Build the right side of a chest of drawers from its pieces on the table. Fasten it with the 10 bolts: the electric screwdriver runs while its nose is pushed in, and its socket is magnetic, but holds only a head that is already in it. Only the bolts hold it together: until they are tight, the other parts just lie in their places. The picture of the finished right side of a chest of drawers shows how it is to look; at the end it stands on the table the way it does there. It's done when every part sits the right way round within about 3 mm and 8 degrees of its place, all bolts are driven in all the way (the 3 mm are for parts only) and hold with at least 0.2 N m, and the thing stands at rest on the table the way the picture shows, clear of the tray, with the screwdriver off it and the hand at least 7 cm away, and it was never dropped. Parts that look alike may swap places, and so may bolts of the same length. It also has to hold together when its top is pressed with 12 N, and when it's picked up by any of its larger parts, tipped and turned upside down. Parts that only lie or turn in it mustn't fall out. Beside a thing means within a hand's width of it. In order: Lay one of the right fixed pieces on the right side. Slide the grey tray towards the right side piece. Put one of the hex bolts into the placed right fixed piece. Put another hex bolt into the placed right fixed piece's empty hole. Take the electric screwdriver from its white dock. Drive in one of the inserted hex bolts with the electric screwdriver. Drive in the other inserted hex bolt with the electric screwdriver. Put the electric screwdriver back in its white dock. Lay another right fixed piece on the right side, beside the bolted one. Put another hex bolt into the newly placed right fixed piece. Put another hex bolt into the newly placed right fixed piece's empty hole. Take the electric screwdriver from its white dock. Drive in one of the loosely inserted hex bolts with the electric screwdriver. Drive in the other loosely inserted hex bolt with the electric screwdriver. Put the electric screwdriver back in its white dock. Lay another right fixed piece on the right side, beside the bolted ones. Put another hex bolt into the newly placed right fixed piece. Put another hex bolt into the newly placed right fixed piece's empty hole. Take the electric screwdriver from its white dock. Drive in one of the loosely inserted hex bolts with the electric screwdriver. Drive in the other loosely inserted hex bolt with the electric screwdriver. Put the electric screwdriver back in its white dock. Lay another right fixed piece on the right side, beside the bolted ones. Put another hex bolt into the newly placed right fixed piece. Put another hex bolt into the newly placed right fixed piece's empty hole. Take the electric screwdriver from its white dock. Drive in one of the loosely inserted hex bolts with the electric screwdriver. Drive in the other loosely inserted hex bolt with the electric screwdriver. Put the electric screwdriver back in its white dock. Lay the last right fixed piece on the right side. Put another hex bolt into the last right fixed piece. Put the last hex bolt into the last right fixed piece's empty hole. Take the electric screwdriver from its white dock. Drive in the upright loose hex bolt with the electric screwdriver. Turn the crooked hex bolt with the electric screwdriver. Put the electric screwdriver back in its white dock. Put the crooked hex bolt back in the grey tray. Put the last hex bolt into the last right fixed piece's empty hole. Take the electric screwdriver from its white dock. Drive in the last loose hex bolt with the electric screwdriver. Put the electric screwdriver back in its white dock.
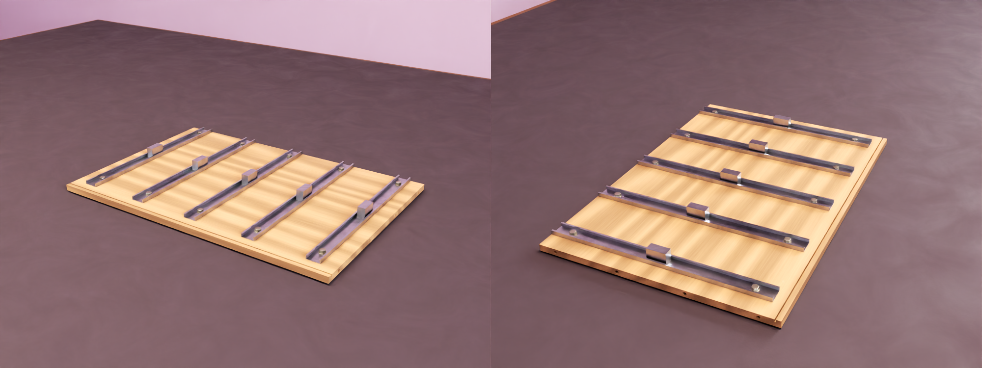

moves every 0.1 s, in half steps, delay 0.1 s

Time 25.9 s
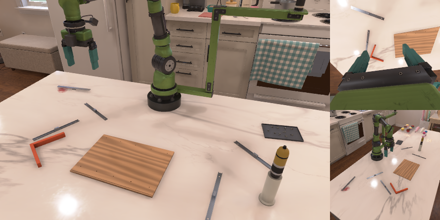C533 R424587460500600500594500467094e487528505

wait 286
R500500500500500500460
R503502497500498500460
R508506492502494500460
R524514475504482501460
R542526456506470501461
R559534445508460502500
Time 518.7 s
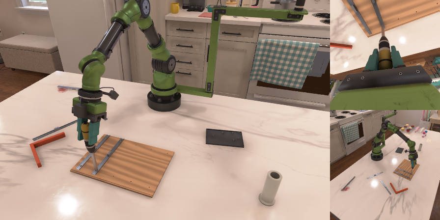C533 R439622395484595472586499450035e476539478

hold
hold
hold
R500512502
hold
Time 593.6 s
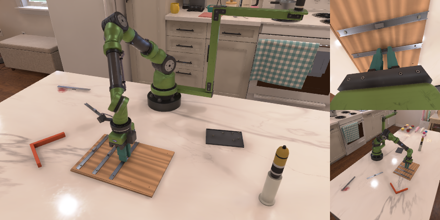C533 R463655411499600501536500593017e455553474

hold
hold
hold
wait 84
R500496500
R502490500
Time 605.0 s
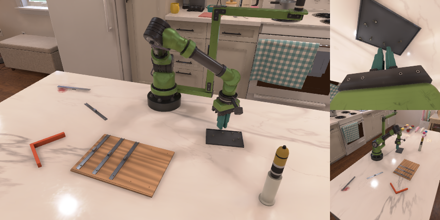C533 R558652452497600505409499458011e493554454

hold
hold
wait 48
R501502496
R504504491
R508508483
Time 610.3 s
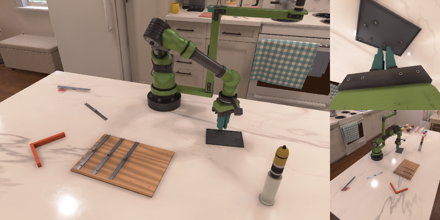C533 R558653452497600505409500458011e493555454

R514512474498498500500e508520483
R514516472
R508518481
R504518491
R503512497
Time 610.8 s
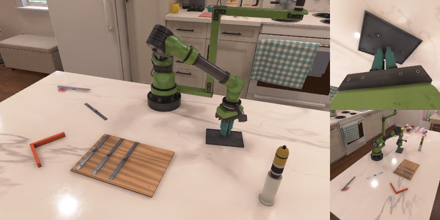C533 R561657446497600504410499457011e496559450

R500506498
hold
hold
hold
hold
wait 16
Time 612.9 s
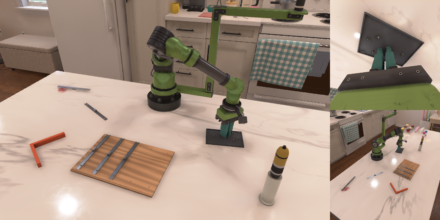C533 R561658446498600504410499457011e496560450

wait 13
R500500500500500500489
hold
hold
hold
hold
hold
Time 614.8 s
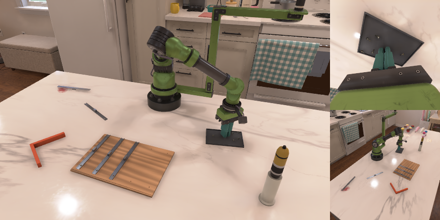C533 R561658446498600504410499457006e496560450

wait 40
R500498500
R498492500
R492480492501508504500
R482472482500518508500
R462470461497532516500
R441474442495546523500
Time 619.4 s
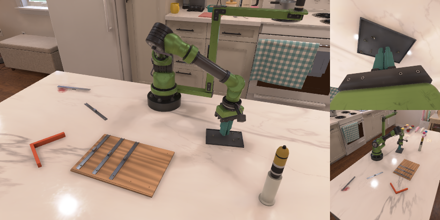C533 R558653443494600504406496466006e495558451

R429482433494556529500
R421490431491560533500
R415496432488560536500e515502497
R412496436486558538500
R411494439484558537500
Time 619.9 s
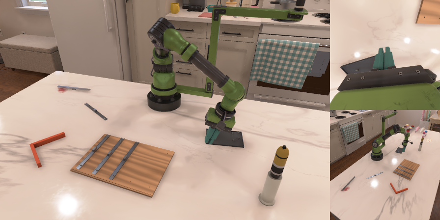C533 R538650425468594507408467519006e497555454

R407492439482556537500
R404492442481552539500
R401494446479550540500
R401494449477550540500
R402494454475548540500e507530479
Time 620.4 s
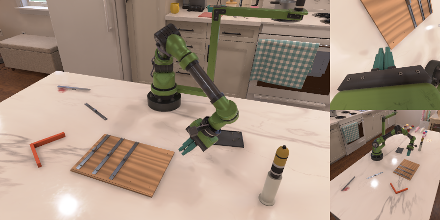C533 R512648409441580514446448566006e502558451

R400494460473544541500
R397496465471542541500
R397496467468540542500
R397496467468538542500
R394496471468536542500
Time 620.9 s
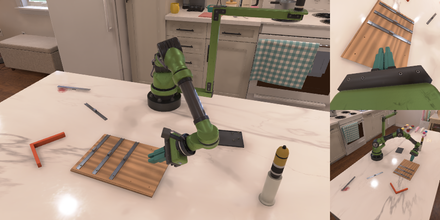C533 R484646399422558524498460592006e504567445

R393496474466532542500e485552476
R398498478466528542500
R406502481467524538500
R433510487476518527500
R459518493486510517500
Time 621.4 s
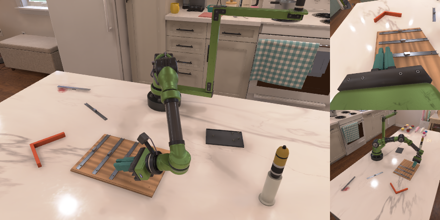C533 R457646393413536533533495594006e501581439

R480518498494504509500
R494512499
hold
hold
hold
hold
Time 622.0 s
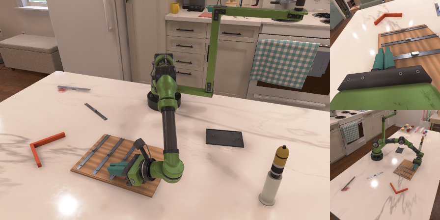C533 R454649392412533534536501593006e500587438

hold
hold
hold
hold
hold
hold
R500502500
hold
R500500500
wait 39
R500504500
R500508498500500498500
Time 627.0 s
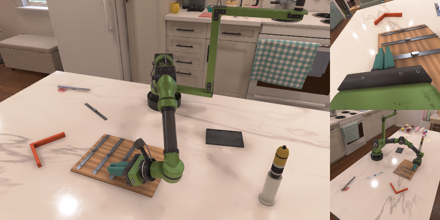C533 R454649392412533534536501593006e500587438

R500510498
R500510500
hold
hold
hold
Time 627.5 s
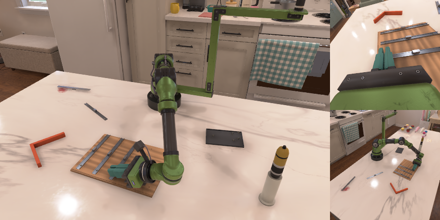C533 R454651392412534534536501593006e500589437

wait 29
R500504500
R502506500
R502506500
R500506500
R500506500
R500504500
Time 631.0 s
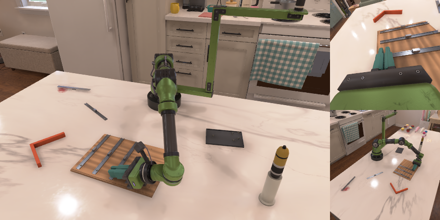C533 R454653392412534534536501593006e500590437

hold
hold
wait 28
R500502498
hold
hold
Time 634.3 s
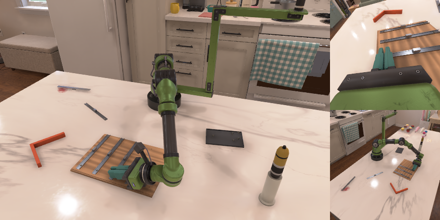C533 R454653392412533535537500593006e500590437

hold
hold
hold
hold
hold
hold
hold
hold
hold
hold
hold
hold
hold
hold
hold
hold
hold
hold
hold
hold
hold
hold
hold
hold
hold
hold
hold
hold
hold
R500502500
hold
hold
hold
hold
hold
hold
hold
hold
hold
hold
hold
hold
hold
hold
hold
hold
hold
hold
hold
hold
hold
hold
hold
hold
hold
hold
hold
hold
hold
R500500500
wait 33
R500500500500500500515
R500500500500500500504
R500498500
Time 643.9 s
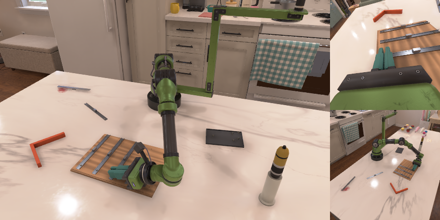C533 R454653392412534534536501593006e500590437

R500496500
R500492500
R500490500
R500488500500500500513
R500490500
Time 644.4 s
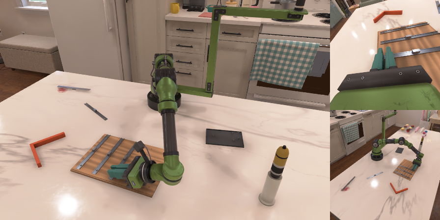C533 R454651392412534534536501593010e500589437

R500492500
hold
hold
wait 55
R502498500
R504496501
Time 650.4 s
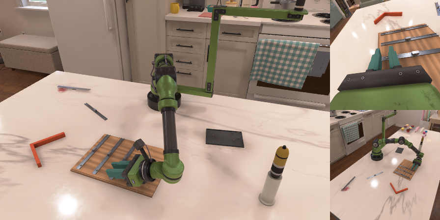C533 R454650392412534534536501593023e500588437

R514492501499498496500
R538488502496496489500
R567488502494492482500e505452513
R593492504491490476500
R608496510490490471488
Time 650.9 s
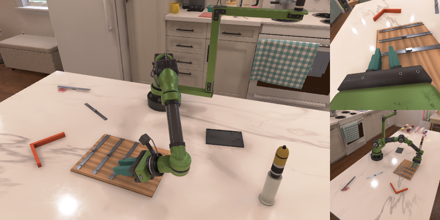C533 R462648393414541530533500594023e501581439

R617500516488490469500
R617502519487488466500e499452522
R614502523487490466500
R610502528489492467500
R610502530489492465500
